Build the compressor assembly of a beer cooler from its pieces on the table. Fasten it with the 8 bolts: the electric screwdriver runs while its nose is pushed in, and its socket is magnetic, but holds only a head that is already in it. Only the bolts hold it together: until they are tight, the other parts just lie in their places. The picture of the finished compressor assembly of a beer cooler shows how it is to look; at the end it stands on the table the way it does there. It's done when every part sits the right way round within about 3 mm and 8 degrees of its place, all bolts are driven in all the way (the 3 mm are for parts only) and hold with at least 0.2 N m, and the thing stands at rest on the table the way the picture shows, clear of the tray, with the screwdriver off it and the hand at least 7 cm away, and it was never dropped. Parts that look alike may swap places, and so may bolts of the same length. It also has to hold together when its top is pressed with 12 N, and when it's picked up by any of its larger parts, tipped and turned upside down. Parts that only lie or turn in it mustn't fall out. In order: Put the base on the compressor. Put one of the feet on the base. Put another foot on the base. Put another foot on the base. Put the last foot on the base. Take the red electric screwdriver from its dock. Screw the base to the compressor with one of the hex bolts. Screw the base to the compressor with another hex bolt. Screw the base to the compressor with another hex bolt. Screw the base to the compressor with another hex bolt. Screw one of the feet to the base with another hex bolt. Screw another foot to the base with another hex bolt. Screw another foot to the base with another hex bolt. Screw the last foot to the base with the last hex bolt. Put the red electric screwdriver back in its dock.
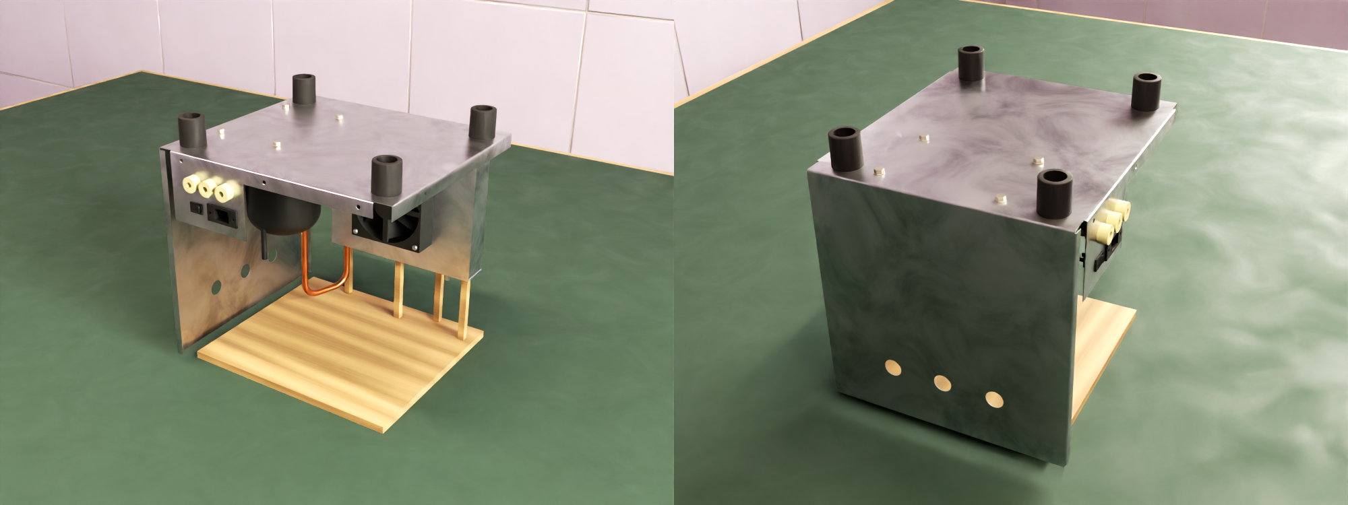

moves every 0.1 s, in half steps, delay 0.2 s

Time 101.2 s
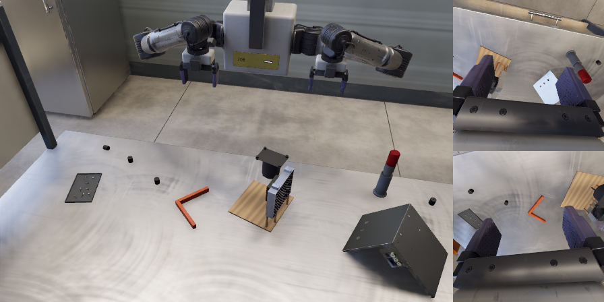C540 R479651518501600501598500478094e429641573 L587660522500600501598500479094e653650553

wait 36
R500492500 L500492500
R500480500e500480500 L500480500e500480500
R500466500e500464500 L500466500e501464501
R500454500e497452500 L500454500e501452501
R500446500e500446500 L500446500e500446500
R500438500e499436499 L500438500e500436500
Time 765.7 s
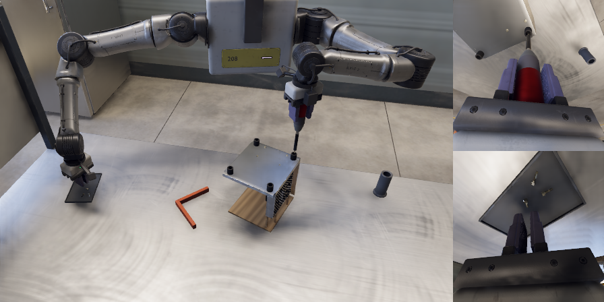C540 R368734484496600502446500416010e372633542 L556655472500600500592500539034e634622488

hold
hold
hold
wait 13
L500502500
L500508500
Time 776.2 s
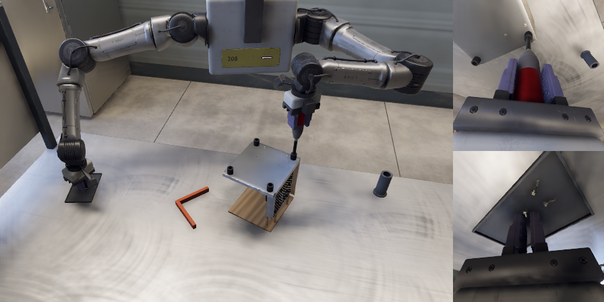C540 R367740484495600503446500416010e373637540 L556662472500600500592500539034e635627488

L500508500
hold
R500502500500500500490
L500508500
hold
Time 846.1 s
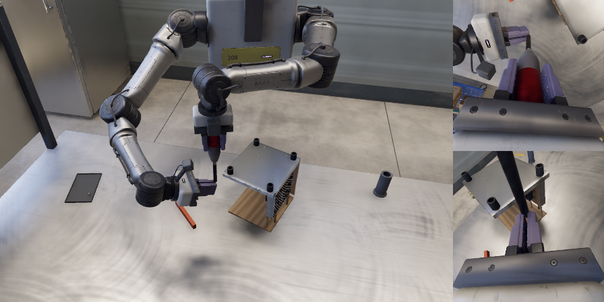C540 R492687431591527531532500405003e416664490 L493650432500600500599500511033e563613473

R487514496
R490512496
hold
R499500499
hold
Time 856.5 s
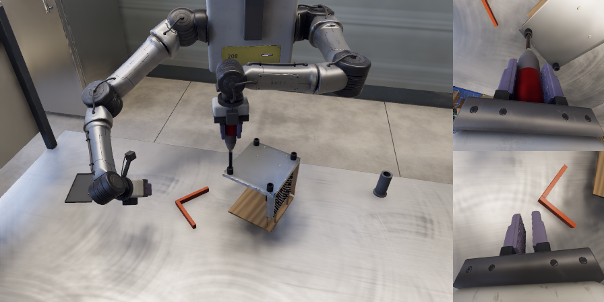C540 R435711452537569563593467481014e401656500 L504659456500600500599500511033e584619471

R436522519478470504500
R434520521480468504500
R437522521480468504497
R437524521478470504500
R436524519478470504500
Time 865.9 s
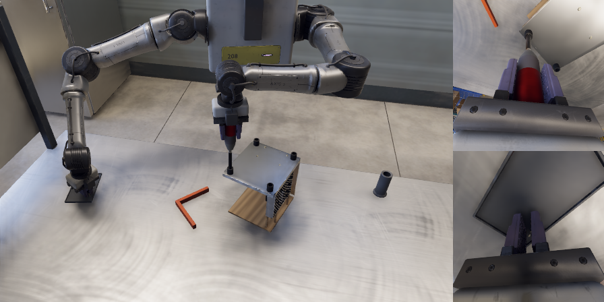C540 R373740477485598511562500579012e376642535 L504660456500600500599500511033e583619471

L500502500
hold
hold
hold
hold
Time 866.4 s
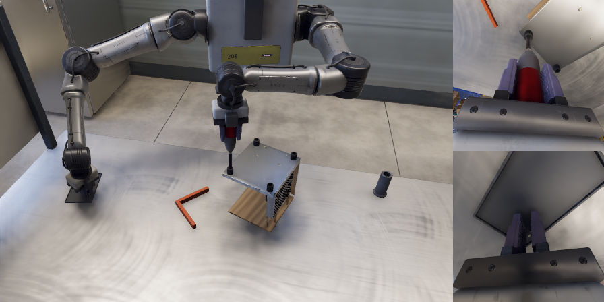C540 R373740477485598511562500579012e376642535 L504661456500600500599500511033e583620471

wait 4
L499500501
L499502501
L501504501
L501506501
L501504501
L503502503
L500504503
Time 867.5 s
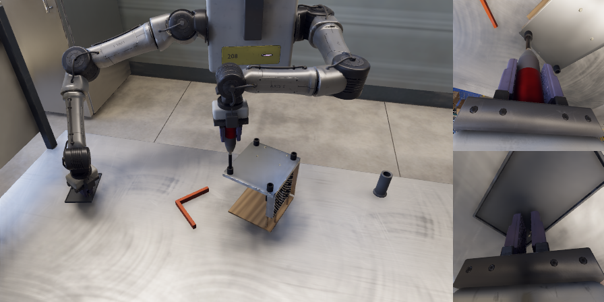C540 R373740477485598511562500579012e376642535 L504662456500600500599500511033e584621471

L497504503
L494504500
L494504497
L498504496
L501502496
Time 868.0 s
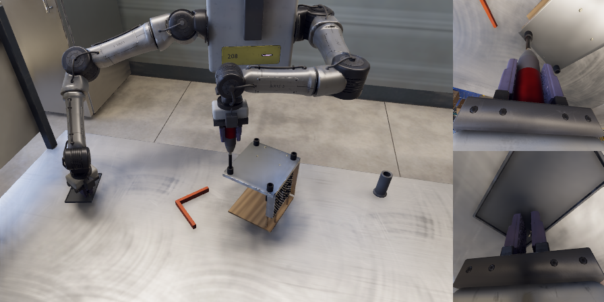C540 R373740477485598511562500579012e376642535 L504662456500600499599500511033e583620471

L507502498
L507504501
L506504505
L502502507
L496502507
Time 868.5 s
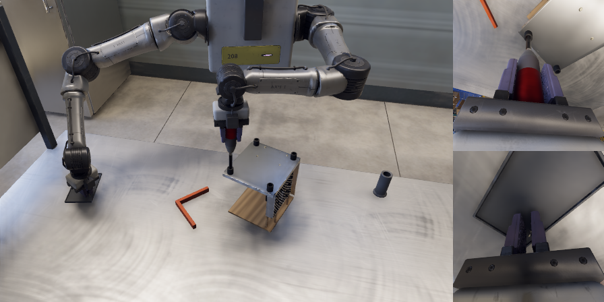C540 R373740477485598511562500579012e376642535 L504662455499600500599500511033e584621471

L493504505
L492504500
L493504496
L497502494
L504502496
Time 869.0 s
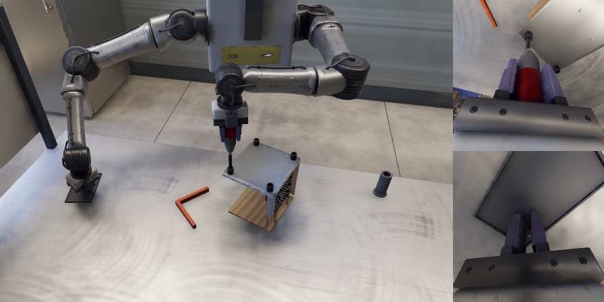C540 R373740477485598511562500579012e376642535 L504662456500600499599500511033e583620471

L506502500
L506504503
L502504504
L499504501
hold
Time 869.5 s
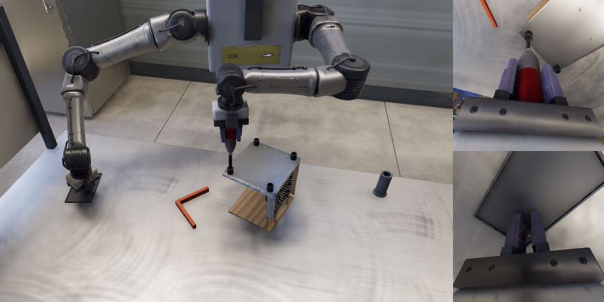C540 R373740477485598511562500579012e376642535 L504662456500600500599500511033e584621471

hold
hold
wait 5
L499504501
L499508501
L500510500
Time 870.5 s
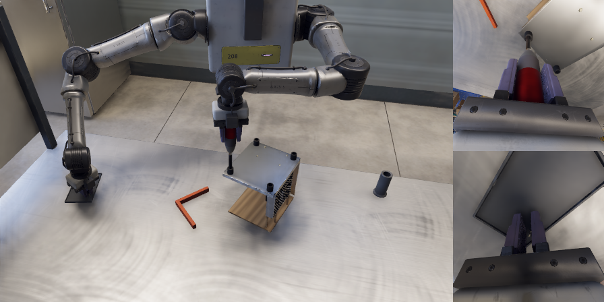C540 R373740477485598511562500579012e376642535 L504662456500600500599500511033e584621471

hold
hold
hold
hold
hold
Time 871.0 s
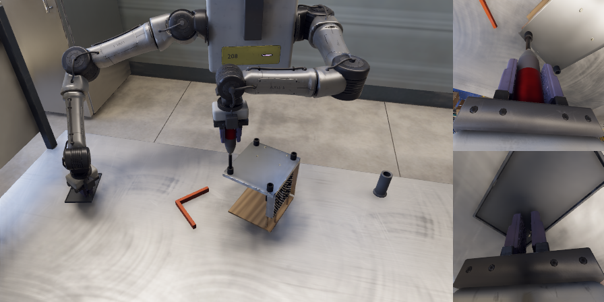C540 R373740477485598511562500579012e376642535 L504662456500600500599500511033e584621471

hold
L499508501e500520500
Re501502499 L499510501
hold
R500504500500500500489 L500508500
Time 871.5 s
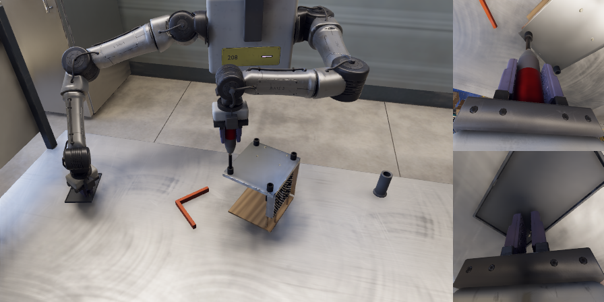C540 R373740477485598511562500579012e375642535 L504663456500600500599500511033e583622471

hold
L500508500
hold
hold
hold
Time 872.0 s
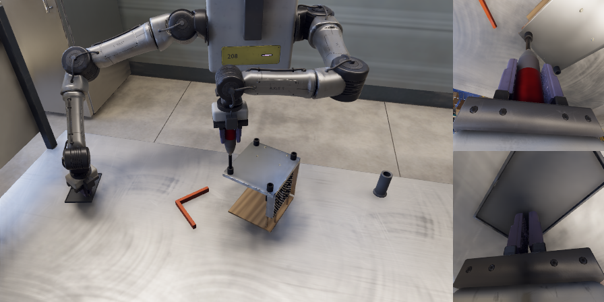C540 R372740477486598511562500579006e376642535 L504663456500600500599500511033e583622471

L500510500
hold
hold
hold
hold
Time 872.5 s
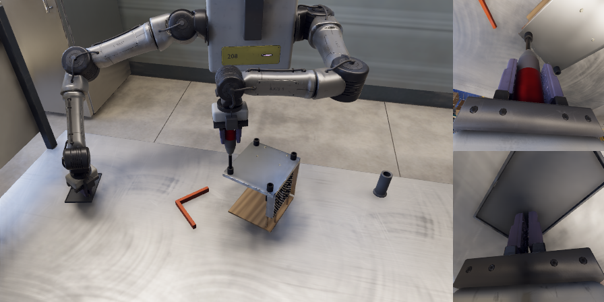C540 R372740477485598511562500579006e376642535 L504663456500600500599500511033e583622471

hold
hold
L500510500
hold
R500500500
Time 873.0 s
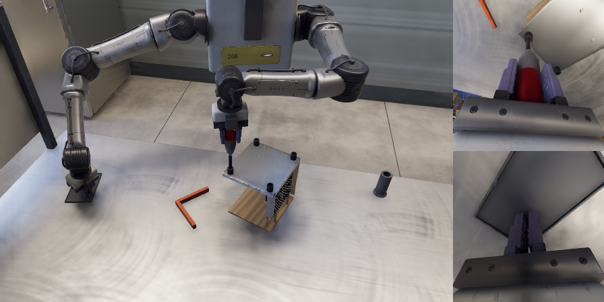C540 R372740477485598511562500579006e376642535 L504663456500600500599500511033e583622471

R499490501
R490486505
R473488508
R465496511 L499510501
R468502511
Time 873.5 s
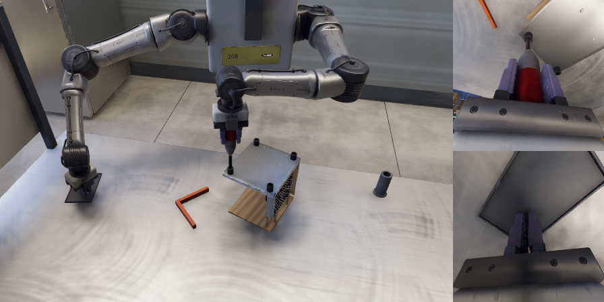C540 R371738478485598511562500579006e375641536 L504663456500600500599500511033e583623471

R478508507
R489510503
R499510501500500500514 L500510500
R500506503500500500506
hold
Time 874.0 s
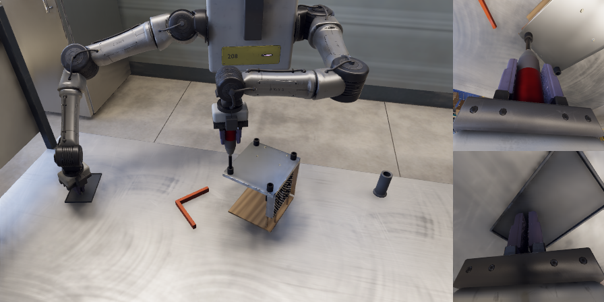C540 R365739480485598511562500579006e375640536 L504664456500600500599500511033e583623471

hold
R500500500
hold
L500510500
hold
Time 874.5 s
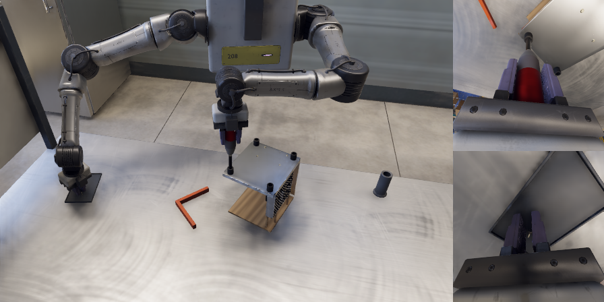C540 R365740480485598511562500579013e375641536 L504664456500600500599500511033e583623471

R501500499499500499500
R510500493494500492500
R518498487490500485500
R522498482485500481500
R523500481484500479500
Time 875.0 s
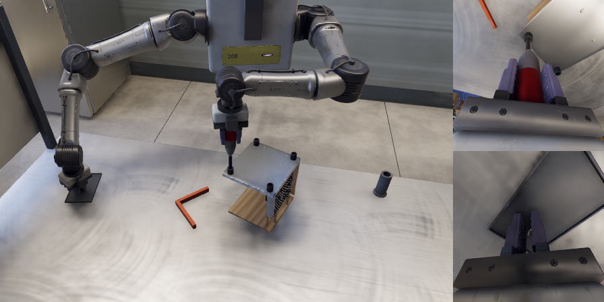C540 R367740478489599508562500579012e375641536 L504664456500600500599500511033e583623471

R523502481484502479500
R519504485487502482500
R512504492491500489500
R506504497
R504504498
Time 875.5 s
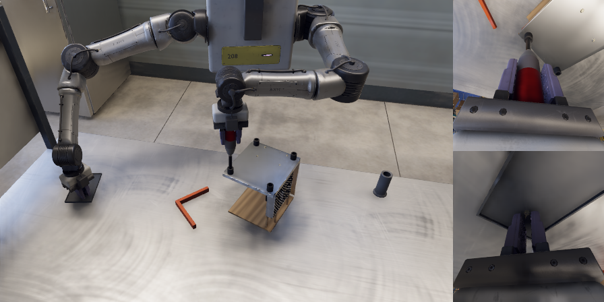C540 R372740474506600495563500578012e375641538 L504664456500600500599500511033e583623471

R503504500
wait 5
R503504500499500499488
hold
hold
R503504500500500500500
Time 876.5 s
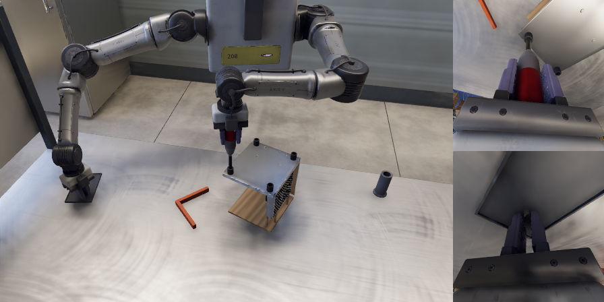C540 R372740474507600494562501578012e375641538 L504664456500600500599500511033e583623471

hold
hold
hold
hold
hold
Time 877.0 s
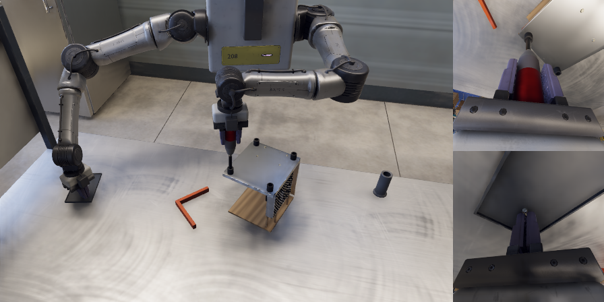C540 R373740474507600494562500578001e375641538 L504664456500600500599500511033e583623471

hold
hold
hold
hold
hold
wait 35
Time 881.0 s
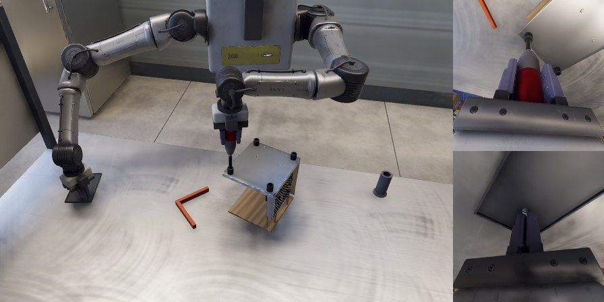C540 R372740473507600494562501578002e375641538 L504664456500600500599500511033e583623471

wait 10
R501502501
R503486500501502499500 L500504500
R510466498504504498500 L500494500
R525460491511512500500 L500478500
R546472483520520496500 L499464499
R563480479524526495500 L491452478
R566480479525526496500 L478454450
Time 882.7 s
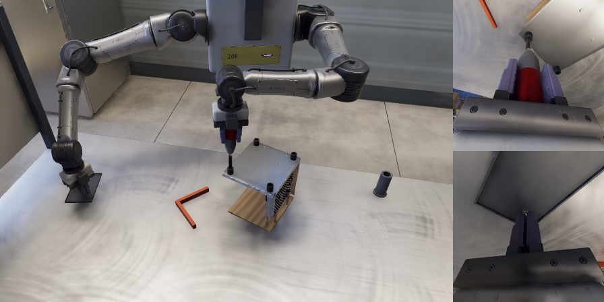C540 R375735473507600497565497576002e374638538 L504662456500600500599500511033e583622471

R560480482527526498500 L466466431
R559482484525526496500 L462478421
R563482482525526496500 L466484425499500501500
R564482481527526495500 L472486436
R563478479527528495500e522516458 L478490453
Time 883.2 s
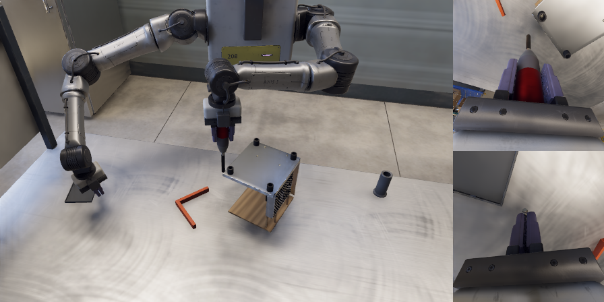C540 R391729468513598517581479555002e377644530 L498653443500600500599500511033e573616471

R564478481525528496500 L486496471
R564478481525526496500 L494498486
R566480482525526496500
R566480479525526496500
R564478478525526496500
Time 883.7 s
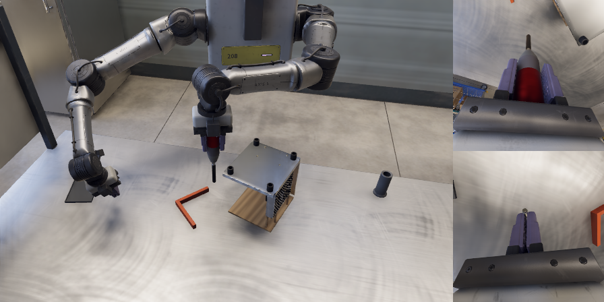C540 R406724463523591534589467530002e383649520 L493651432499600500599501511033e563614473

R564478478524526495500
R564478478524528495500
R564478478525528496500
R564476478525526496500
R564476478525526496500
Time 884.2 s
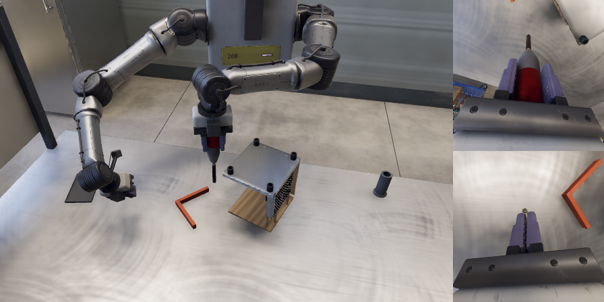C540 R423719457536581546592460499002e391654510 L493651432499600500599501511033e563614473

R564478478525526496500
R564478478525526496500
R567478478524526495500e529508472
R568478476524528495500
R568478476525528496500
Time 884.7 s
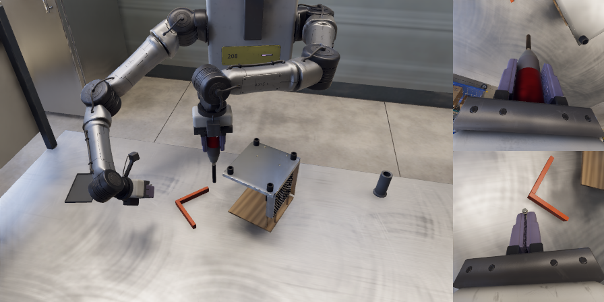C540 R442712450553566554585461465002e399658502 L493651432499600500599501511033e563614473

R566478476525528496500
R564478478524526495500
R563478476524526495500
R563478473525526496500
R561478472525528496500
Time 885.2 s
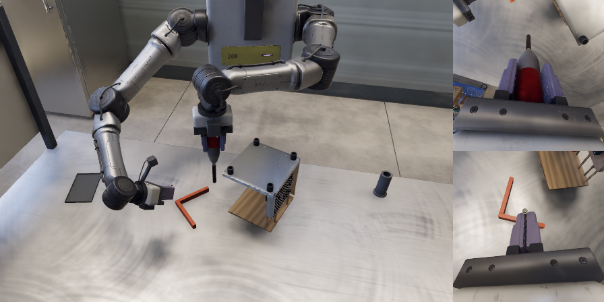C540 R459706444568551552571469437002e407661496 L493651432499600500599501511033e563614473

R563478473525528496500
R563480473525528496500
R563480473522526496500e522504488
R564478472522526496500
R563478471522526496500
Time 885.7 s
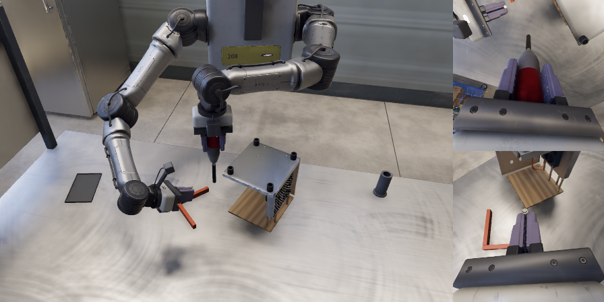C540 R475701437582537543552484416002e414664493 L493651432499600500599501511033e563614473

R551482477520522496500
R535486486515516498500
R517492494
R506498497503504500500
hold
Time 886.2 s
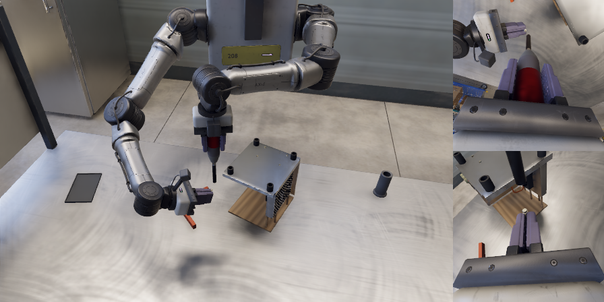C540 R489696431590528533534499406002e419665490 L493651432499600500599501511033e563614473

hold
hold
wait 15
L500498500500494500500
L500498500500486500500
L500498500500476500500
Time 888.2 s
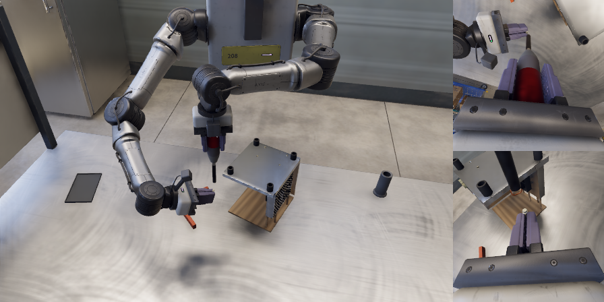C540 R490696430591527531532501405002e419666490 L493651432499600500599501511033e563614473

L500498500500468500500
L501498499500464500500
L501498499500464500500
L500496500500464500500
R500498500 L501496501500464500500
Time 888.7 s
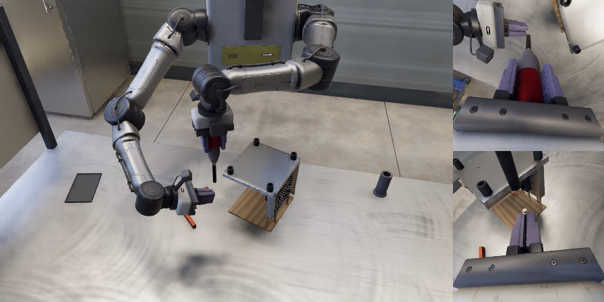C540 R490696430591527531532501405002e419666490 L493651432499600500595501530033e563615473

R503490503 L501496501500472500500
R509482505499498499500 L501498499500480500500
R509484505 L500498497500488500500
hold
R500498500 L500498500
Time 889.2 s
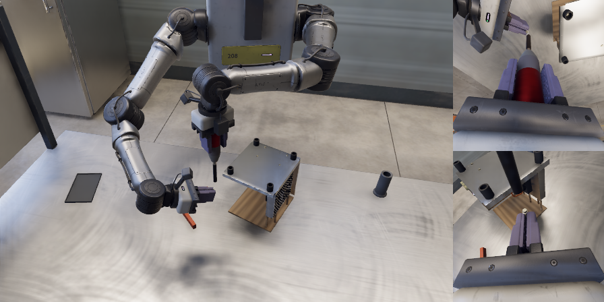C540 R491694431591527531532500405002e418665491 L493650432500600500582501558033e563615473

hold
hold
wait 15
R500494500
R500484500
R500478497
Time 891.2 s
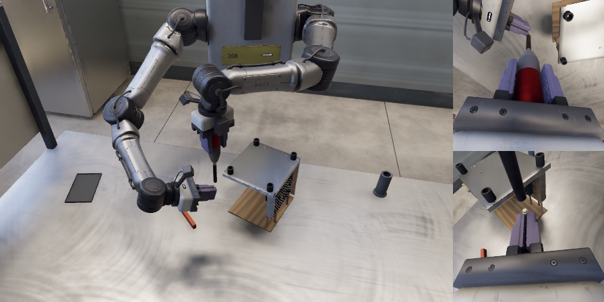C540 R492693431591526531533500405002e418665491 L493650432500600500580501560033e562615473

R499478499
R500484500
R500492500
R500496500
hold
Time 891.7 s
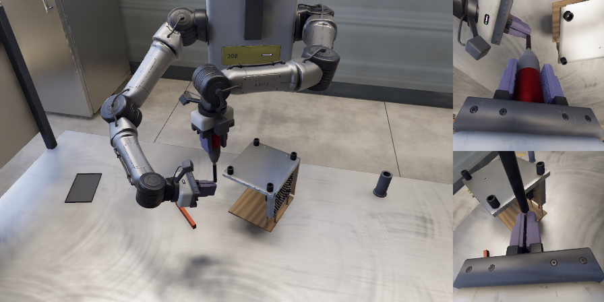C540 R492688431591526531533500405002e417663490 L493650432500600500580501560033e563615473

hold
R497498500
R499498499
R500498497
R504498496
R504498498
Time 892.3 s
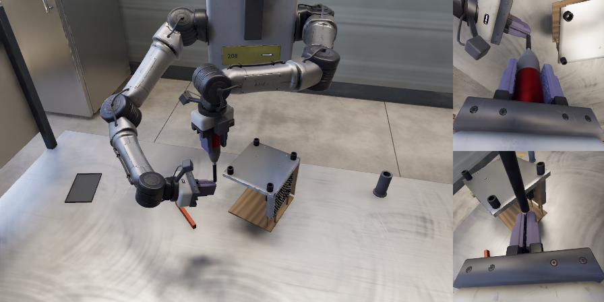C540 R491688431591527531532500405002e416663490 L493650432499600500580501560033e563615473

R504500501
R502500504
R499500504
R496498502
hold
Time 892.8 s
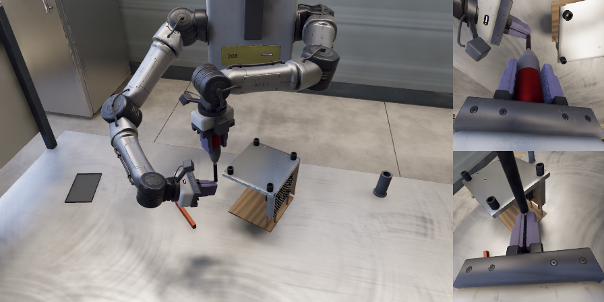C540 R492688431591526531532500405002e417663490 L493650432500600500580500560033e562615473

hold
R501498499
hold
hold
hold
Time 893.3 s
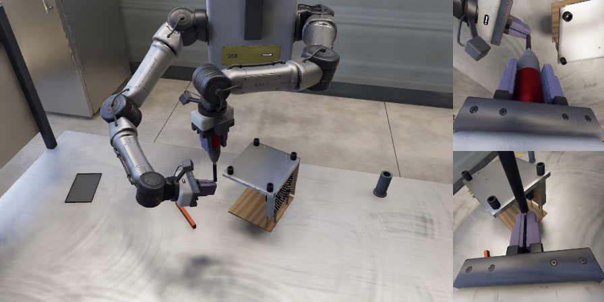C540 R492688431591527531532500405002e416663490 L493650432500600500580500560033e562615473

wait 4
L500500500500502500500
L500500500500512500500
L500500500500520500500
L500500500500516500500e503494500
hold
hold
hold
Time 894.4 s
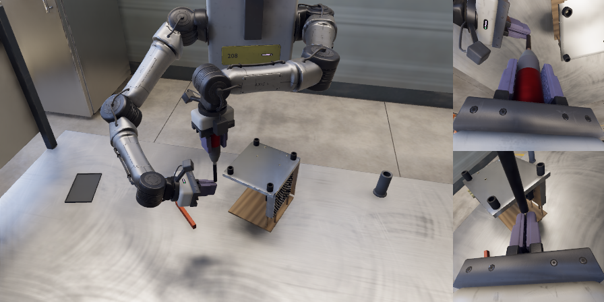C540 R492688431591527531532500405002e417663490 L493650432500600500586500551033e563614473

hold
hold
hold
hold
L500500500500506500500
L500500500500518500500
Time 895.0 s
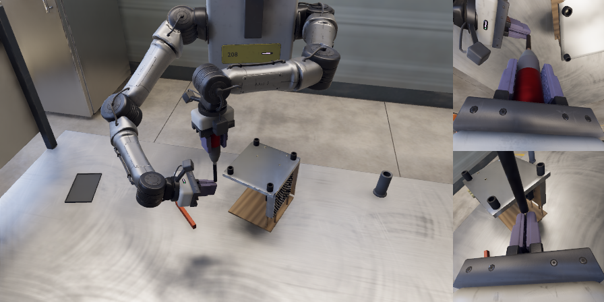C540 R492688431591527531533500405002e417662490 L493650432500600500586500551033e563614473

L500500500500520500500
hold
hold
hold
hold
